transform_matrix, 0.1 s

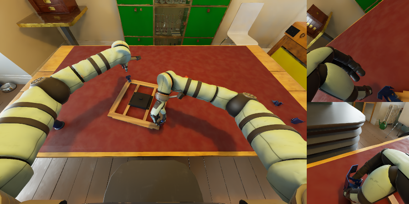R 357 -37 67, -43 -30 -86, -55 84 -2, 9, tips 13 23 104, 13 51 105, 5 38 53. L 702 175 113, 7 2 -100, -89 -45 -7, 19, tips 13 -23 105, 18 -55 105, 3 -55 105. Base. Head 0 46. Camera 171 0 539, 54 0 -84, 0 -100 0
right matrix: -0.720 -0.548 -0.425 0.357 -0.462 0.836 -0.296 -0.037 0.518 -0.017 -0.855 0.067; gripper: 0.009; thumb: 0.013 0.023 0.104; index: 0.013 0.051 0.105; middle: 0.005 0.038 0.053
left matrix: 0.445 -0.892 0.074 0.702 -0.895 -0.445 0.018 0.175 0.017 -0.074 -0.997 0.113; gripper: 0.019; thumb: 0.013 -0.023 0.105; index: 0.018 -0.055 0.105; middle: 0.003 -0.055 0.105
base: 0.000 0.000 0.000
head: -0.002 0.802

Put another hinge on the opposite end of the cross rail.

right matrix: -0.765 -0.465 -0.445 0.358 -0.395 0.885 -0.247 -0.017 0.508 -0.014 -0.861 0.049; gripper: 0.000; thumb: 0.014 0.036 0.101; index: 0.015 0.039 0.101
left matrix: 0.445 -0.892 0.074 0.701 -0.895 -0.445 0.019 0.175 0.016 -0.074 -0.997 0.113; thumb: 0.013 -0.024 0.105; middle: 0.004 -0.056 0.105
base: 0.000 0.000 0.001
head: -0.004 0.802
